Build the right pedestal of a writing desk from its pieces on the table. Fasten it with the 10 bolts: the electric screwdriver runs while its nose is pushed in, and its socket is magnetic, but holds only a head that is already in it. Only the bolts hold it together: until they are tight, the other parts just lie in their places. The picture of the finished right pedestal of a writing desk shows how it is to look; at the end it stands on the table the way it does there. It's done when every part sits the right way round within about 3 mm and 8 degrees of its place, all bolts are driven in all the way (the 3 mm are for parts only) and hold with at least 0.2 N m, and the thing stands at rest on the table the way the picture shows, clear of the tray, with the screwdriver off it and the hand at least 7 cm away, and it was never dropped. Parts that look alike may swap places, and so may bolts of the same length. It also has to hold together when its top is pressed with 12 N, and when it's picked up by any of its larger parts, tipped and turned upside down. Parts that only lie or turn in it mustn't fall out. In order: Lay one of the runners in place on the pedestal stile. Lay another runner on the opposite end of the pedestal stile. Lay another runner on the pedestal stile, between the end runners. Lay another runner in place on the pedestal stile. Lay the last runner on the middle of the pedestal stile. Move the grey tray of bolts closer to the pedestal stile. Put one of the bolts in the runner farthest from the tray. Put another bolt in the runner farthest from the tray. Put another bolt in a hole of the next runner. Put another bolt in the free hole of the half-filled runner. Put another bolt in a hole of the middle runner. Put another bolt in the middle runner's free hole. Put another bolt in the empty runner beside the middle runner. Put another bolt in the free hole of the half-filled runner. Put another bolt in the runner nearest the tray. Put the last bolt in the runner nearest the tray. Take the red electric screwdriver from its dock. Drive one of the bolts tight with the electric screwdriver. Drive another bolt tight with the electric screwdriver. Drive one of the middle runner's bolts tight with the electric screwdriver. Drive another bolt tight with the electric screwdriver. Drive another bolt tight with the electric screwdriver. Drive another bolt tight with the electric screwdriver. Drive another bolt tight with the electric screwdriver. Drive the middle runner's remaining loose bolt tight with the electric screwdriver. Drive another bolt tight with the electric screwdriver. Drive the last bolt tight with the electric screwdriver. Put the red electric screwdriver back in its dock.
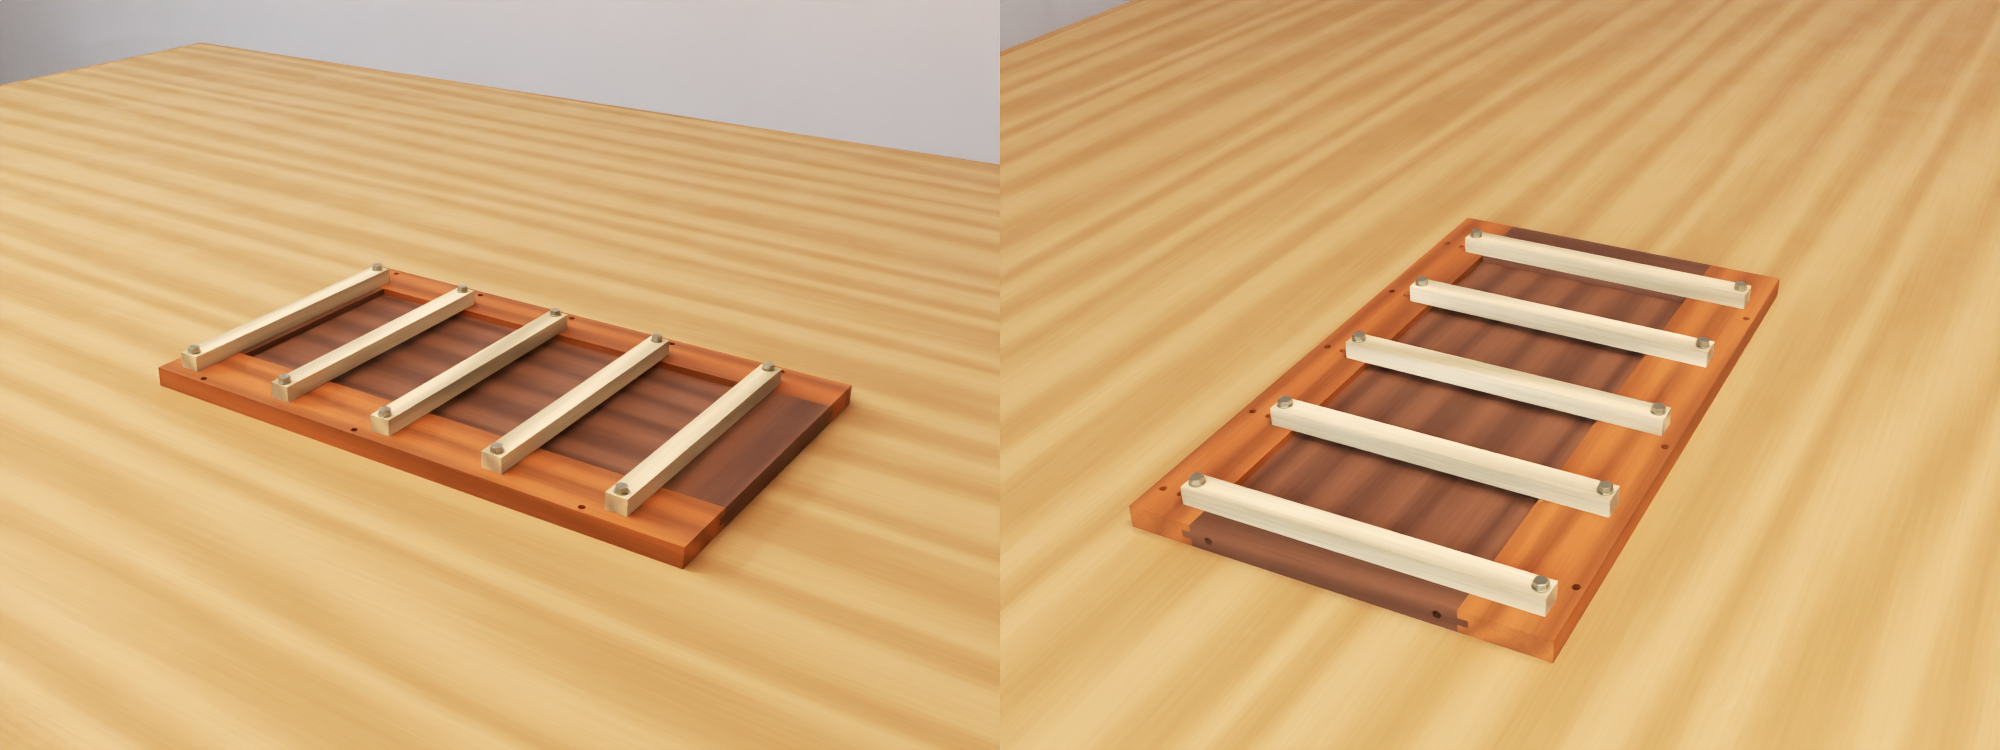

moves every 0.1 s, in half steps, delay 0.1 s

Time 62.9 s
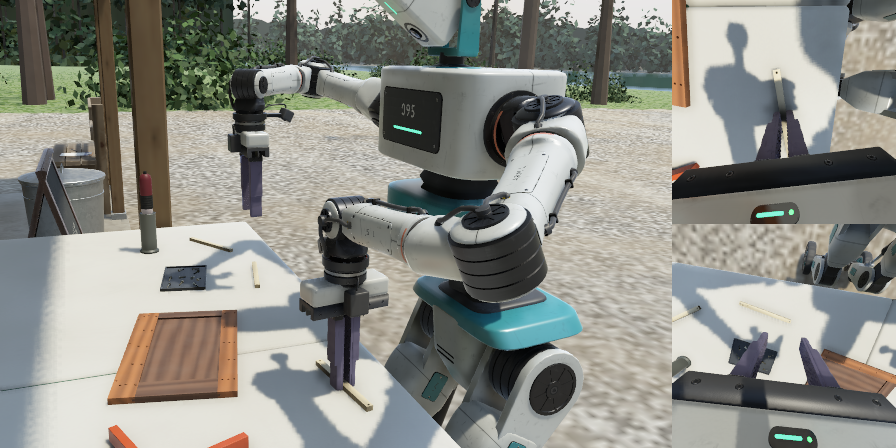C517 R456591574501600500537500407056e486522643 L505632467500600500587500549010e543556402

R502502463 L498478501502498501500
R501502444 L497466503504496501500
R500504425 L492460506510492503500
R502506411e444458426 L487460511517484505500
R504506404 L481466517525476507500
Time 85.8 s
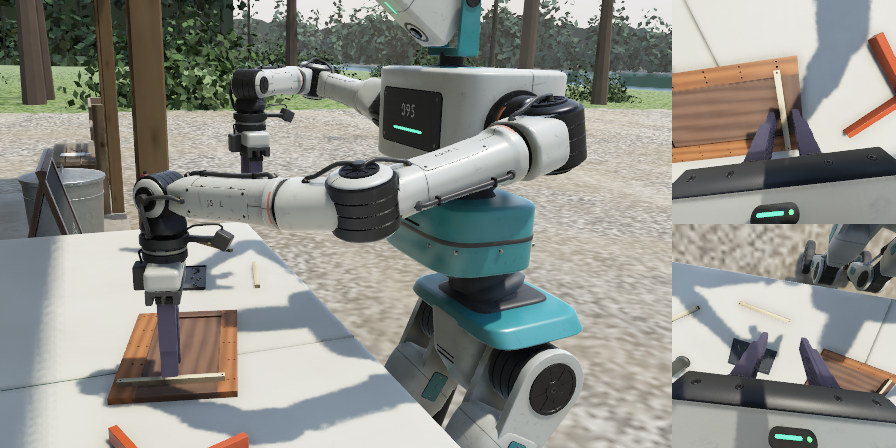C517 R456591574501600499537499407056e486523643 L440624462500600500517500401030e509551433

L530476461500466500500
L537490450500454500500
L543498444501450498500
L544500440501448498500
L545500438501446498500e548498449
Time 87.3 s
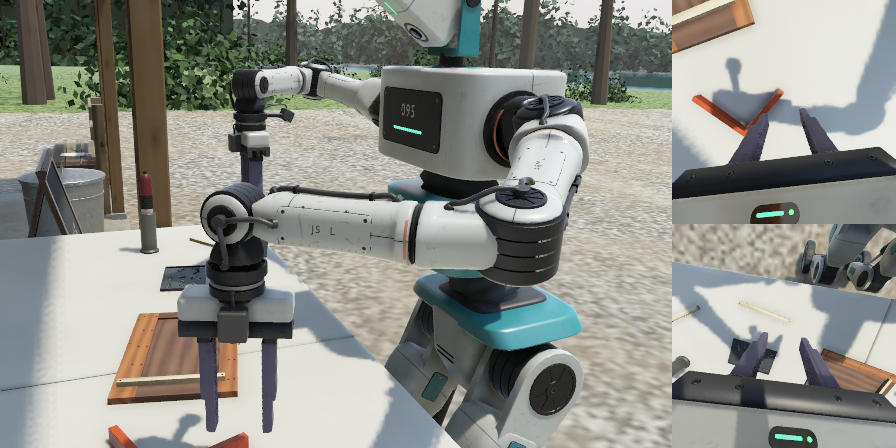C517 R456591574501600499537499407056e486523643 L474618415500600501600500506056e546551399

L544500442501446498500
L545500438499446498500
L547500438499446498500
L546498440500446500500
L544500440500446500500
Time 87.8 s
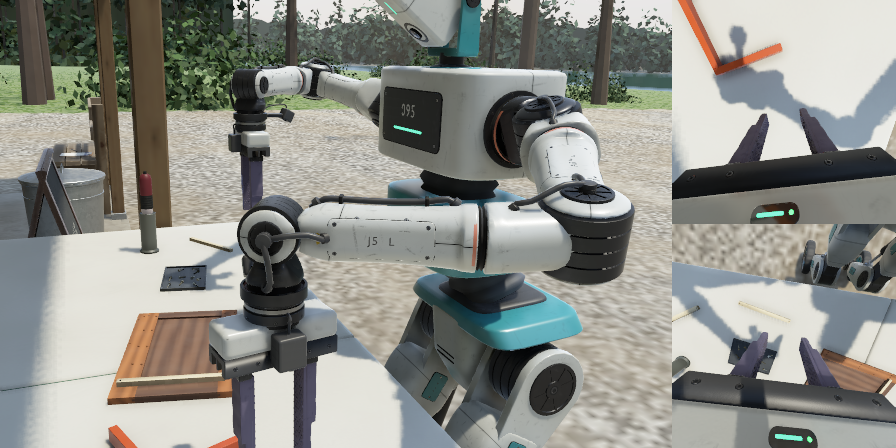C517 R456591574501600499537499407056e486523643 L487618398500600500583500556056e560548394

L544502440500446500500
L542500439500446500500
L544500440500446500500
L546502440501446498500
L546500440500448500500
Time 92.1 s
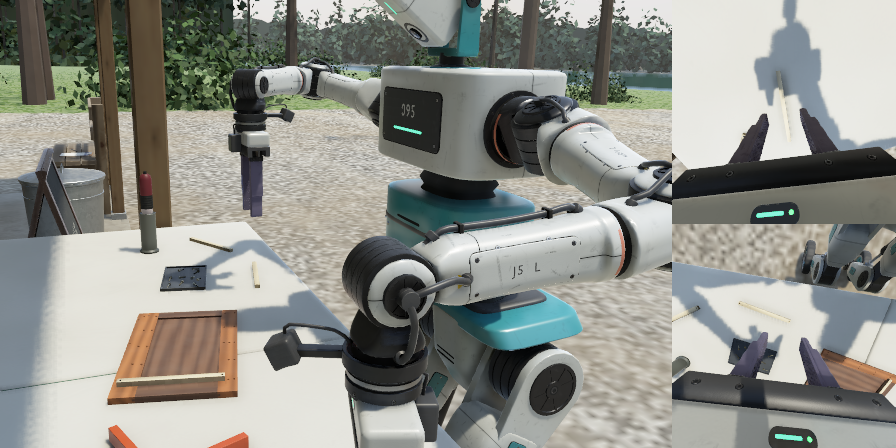C517 R456591574501600499537499407056e486523643 L511618365499600500494500600056e581544392

L508514500
L515526500e508494500
L519534499
L519538499
L516540501
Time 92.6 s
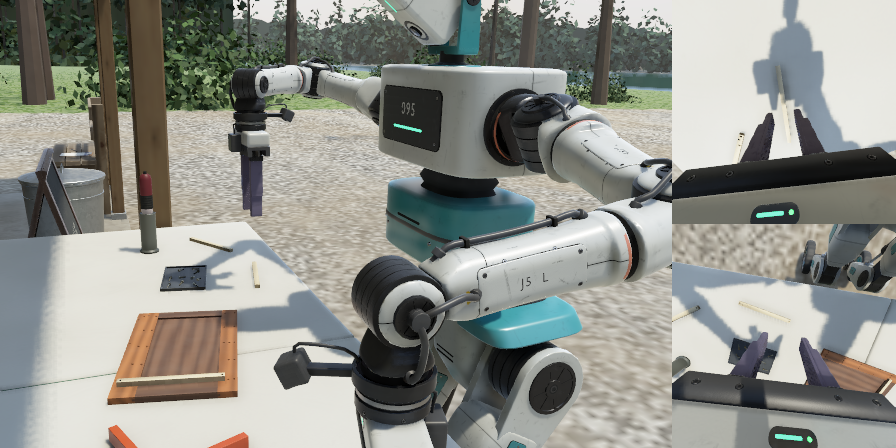C517 R456591574501600499537499407056e486523643 L514623364499600500493500600036e583543392

L510534501
L506526502
L502516501
L500508500
hold
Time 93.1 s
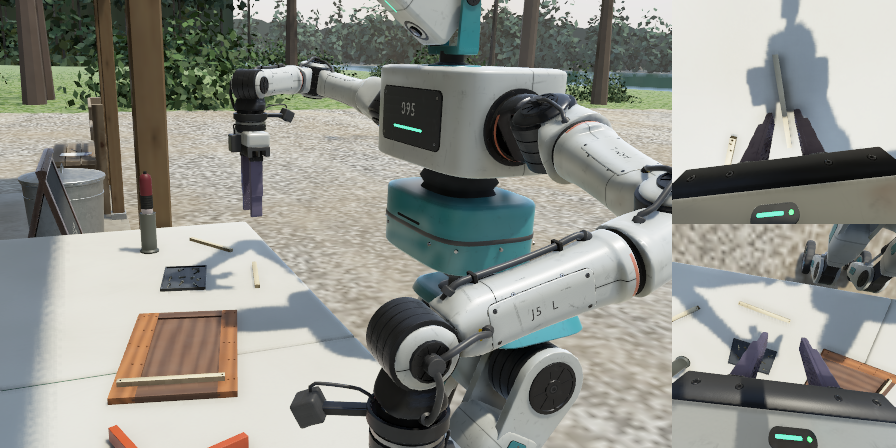C517 R456591574501600499537499407056e486523643 L516632365500600500493500600036e584545392

hold
L500500500498500499464
hold
hold
hold
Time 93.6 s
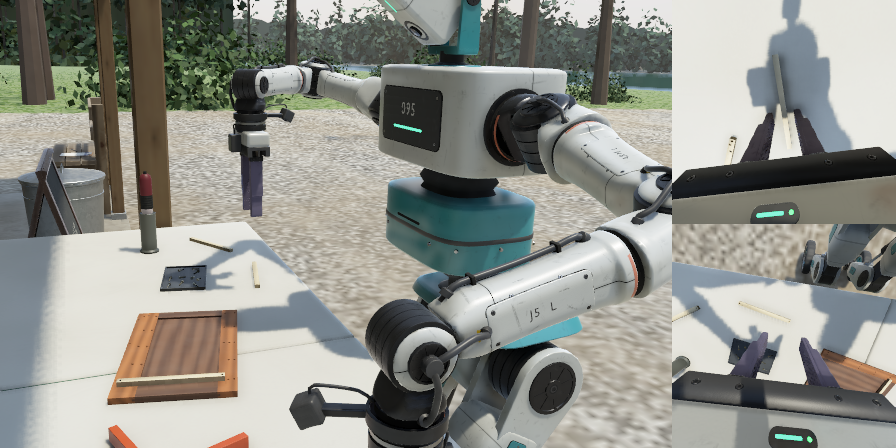C517 R456591574501600499537499407056e486523643 L516632365500600500493500600033e584545392

hold
hold
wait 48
R500502494496500499500 L500494500
R502504484491500495500 L500486500
R504506470479500492500 L499472504500504500500
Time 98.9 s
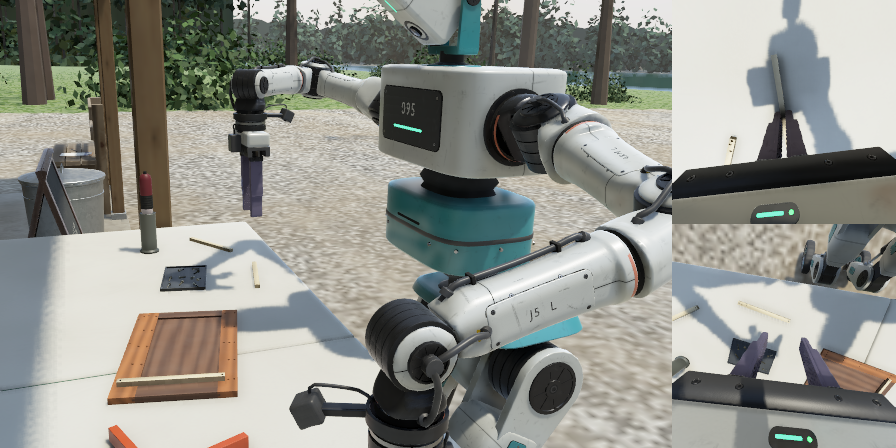C517 R456591574501600498537498407056e486523643 L516632365500600500493500600007e584545392

R506508456470500487500 L496462507502506501500
R510510443461500483500 L492460521502514499500
R511510432455500481500 L485464537501524498500
R509508430453500483500 L478468556500536500500
R509506430451502482500 L472476571500546500500
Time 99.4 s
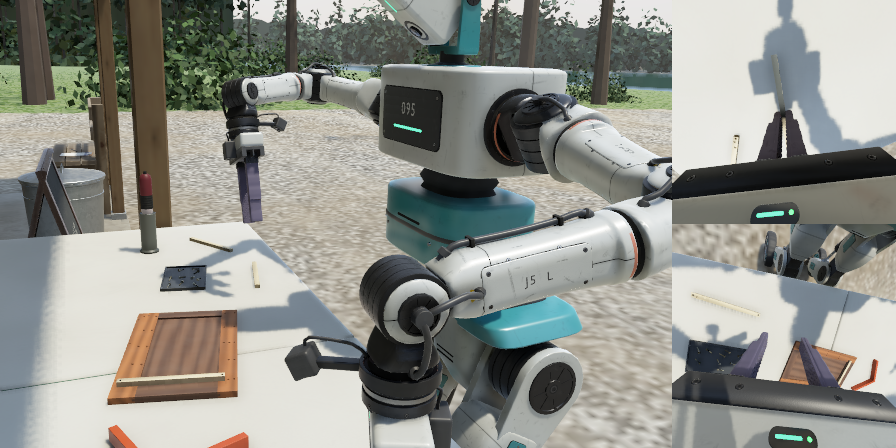C517 R458594560514594469535466413056e488527645 L514622370500600500505500600007e585543392

R509504430451502482500 L467480578500550500500
R509504432451500482500 L466482582502552501500
R509504432451500482500 L468484582502554499500
R509502432452500480500 L468484584501554498500
R508500434454500481500e472528480 L468482584500554500500e465504498
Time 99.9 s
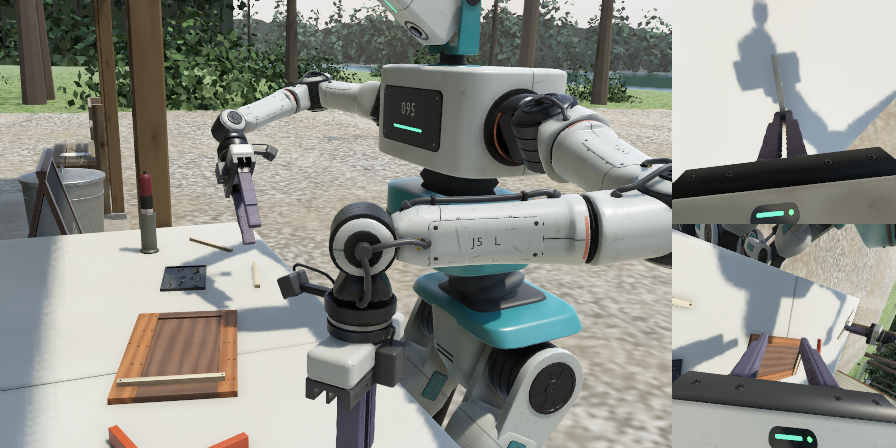C517 R461595541528567431524425438056e487531645 L506617391500600500551500586007e581544392

R508500436453500483500 L468484582502552501500
R506502448461502485500e477546479 L475486568502542501500
R505500462472502490500 L483490547502530501500e473504501
R506498471477500492500 L486492535502524501500
R505498474479500492500 L486492534500522500500
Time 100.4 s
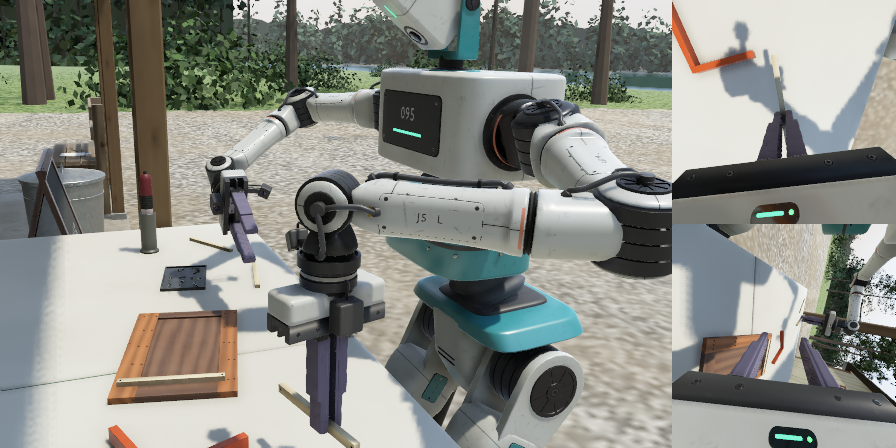C517 R462595526535532412511405470056e480541639 L499613410500600500582500557007e572546392

R503502474479500492500 L484494541500524500500
R503500466474500490500 L477488558500536500500
R503500461470502487500 L470484577500548500500
R502502470476502489500 L466484582500554500500
R501500482483502493500 L466484582500554500500
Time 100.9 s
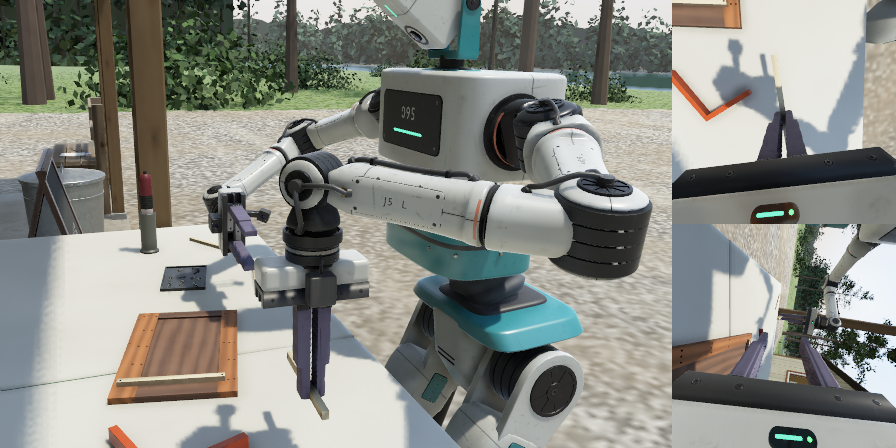C517 R463595517538507408502400493056e481561634 L493609425500600500596500528007e561547393

L468484582500554500500
R501500498498500499500 L468482584502554501500
L468482584502552501500
L468484582500552500500
L468484584500552500500
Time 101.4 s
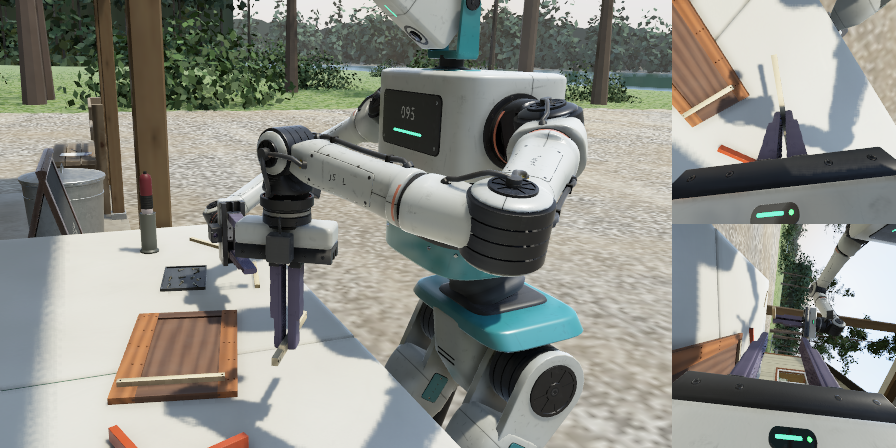C517 R463595515537499407499400501056e483568632 L484605448500600500597500477007e541549400

L468484584502554501500e431488547
Re505502497 L468482584502554501500
L468482584501552502500
L466484584499552502500
L465484579500552500500
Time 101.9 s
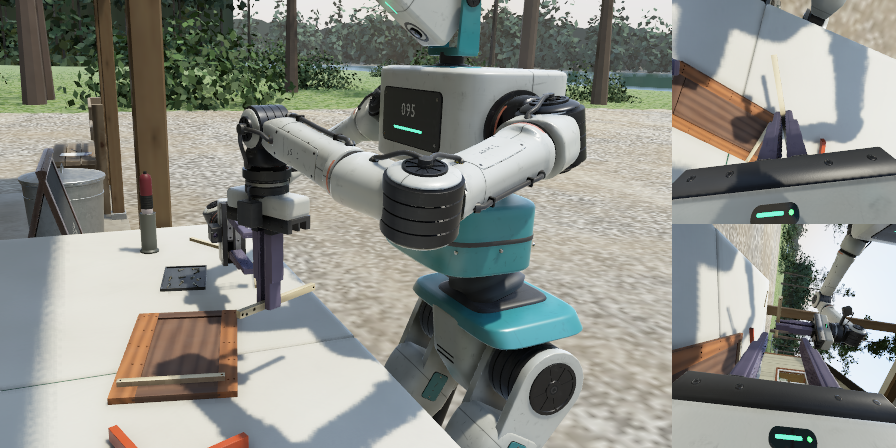C517 R463595515537499407499400500056e483568631 L476600471500600500573500432007e522546414

L469484572502546501500
L477486560501538502500
L484490541501528502500
L491496524500518500500
L495498511
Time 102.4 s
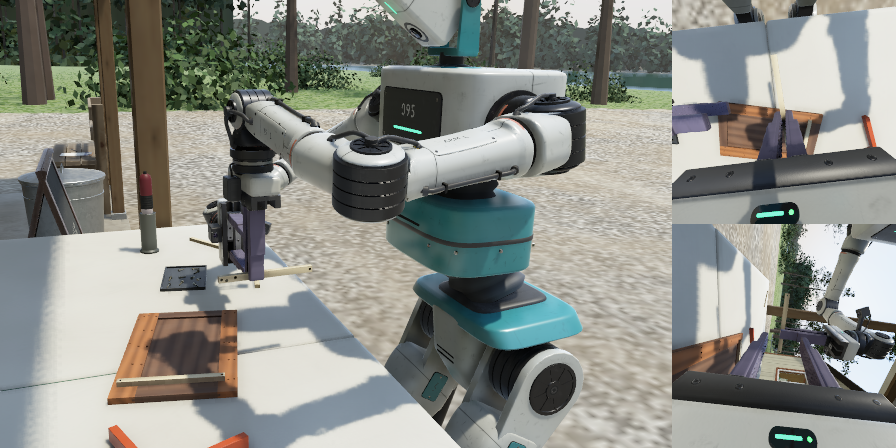C517 R463595515537499407499400500056e483568631 L468596489500600500540500408007e510543429

hold
hold
hold
hold
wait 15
R503500497500500500478
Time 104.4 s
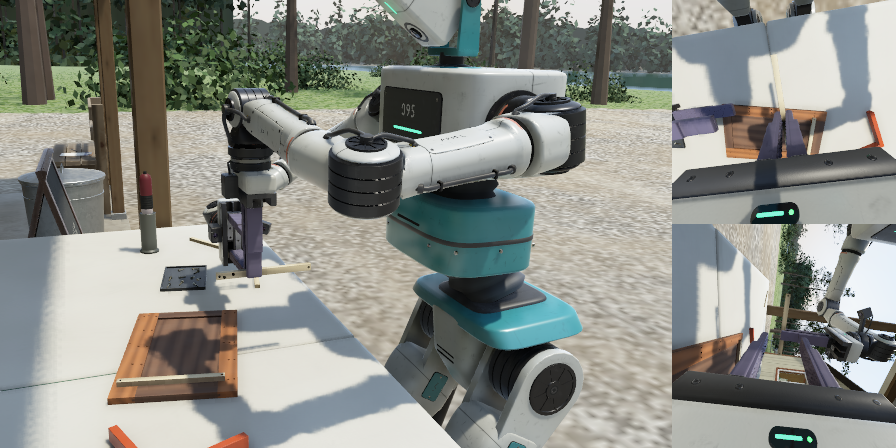C517 R463595515537499407499400500056e483568631 L468596490500600500537500407007e509543430

R507500491
R512500480e504516493
R518502468
R525502455e505532481
R530500446e510542474
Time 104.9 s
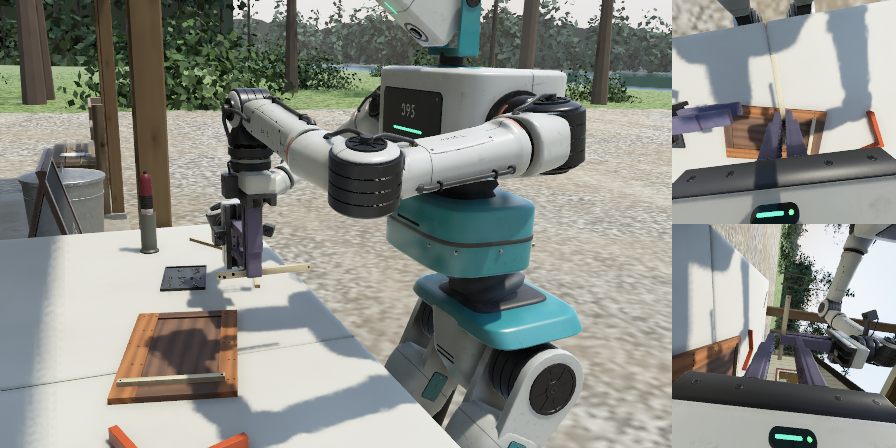C517 R466595509537499407499400500034e484571630 L468596490500600500537500407007e509543430

R530502444499500502500e511544470
R527500449e508538471
R520500458
R516500467e506524479
R511500476
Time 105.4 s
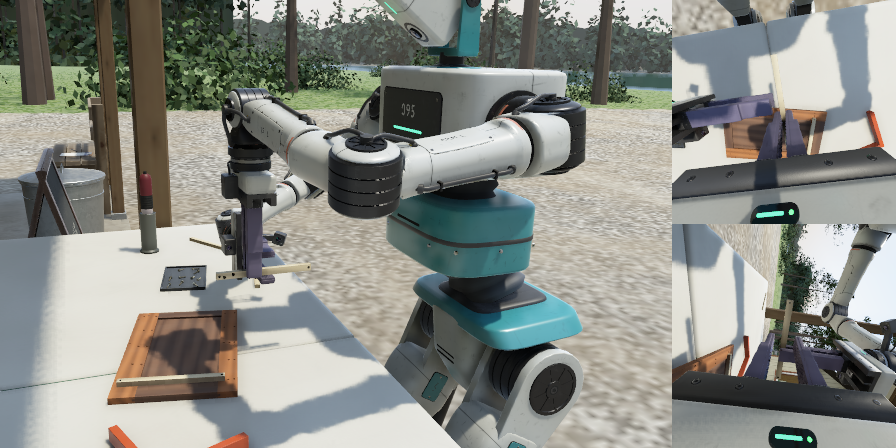C517 R474595496538499407500400501034e486581623 L468596490500600500537500407007e509543430

R506500485e505514489
R502500492
hold
hold
R500500500500500500466
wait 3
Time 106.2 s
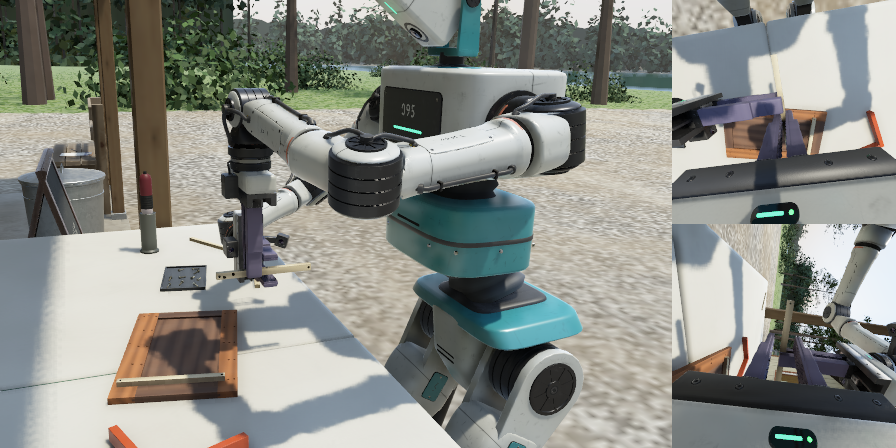C517 R475595493538499407500400501034e487584620 L468596490500600500537500407007e509543430

hold
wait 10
L500500500500500500529
hold
hold
hold
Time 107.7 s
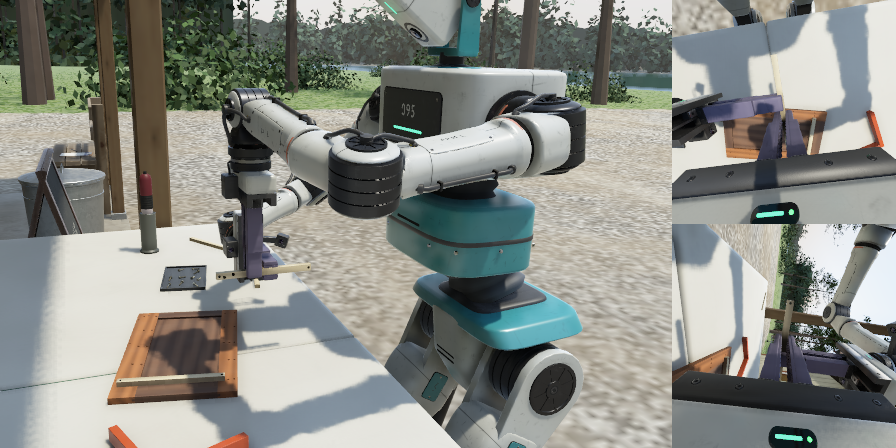C517 R475595493538499407500400501010e487584620 L468596490500600500537500407008e509543430

hold
hold
hold
L500494500e501488498
L500488500
L501482498500494500500e502476494
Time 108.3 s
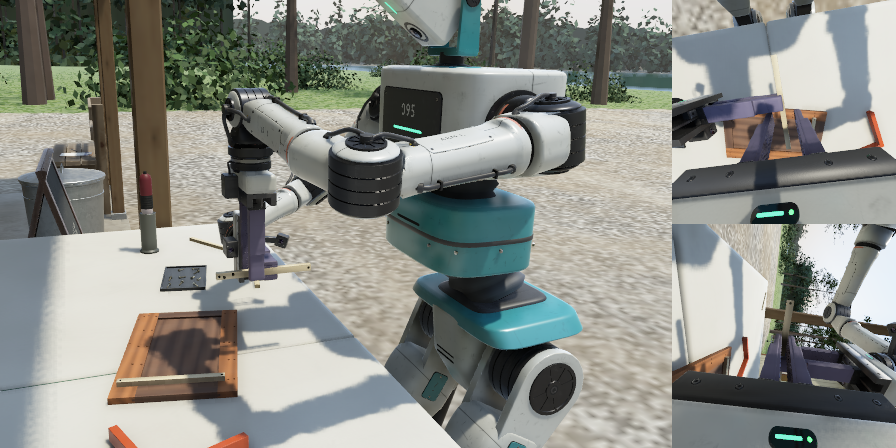C517 R475595493538499407500400501010e487584620 L468595490500600500537500407036e509542430

Re502508501 L504480495500486500500
L505480489500474500500e506480487
L507486483500464500500
R500498500 L508490479500456500500
L510498478500450500500
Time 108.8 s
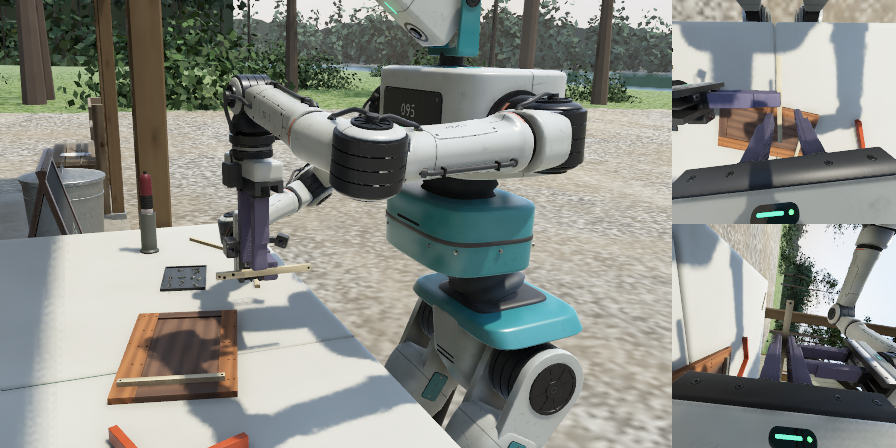C517 R475595493538499407500400501010e487585620 L469591488500600500554500416036e510537427

L508500477500446500500
L508500477500446500500
L510500478500446500500
L510502478501446498500
L512502479501446498500e516498482
